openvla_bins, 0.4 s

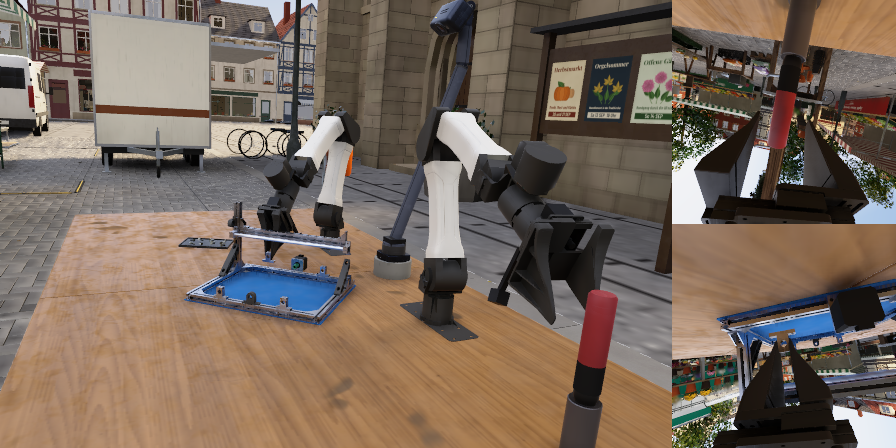R -171 75 1286, -27 79 -55, 95 11 -30, 13. L 298 114 629, 16 61 -78, 98 1 21, 60. Camera 408, 5 -98 -21

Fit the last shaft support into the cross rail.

129 135 128 128 127 128 10 128 128 128 128 128 128 204
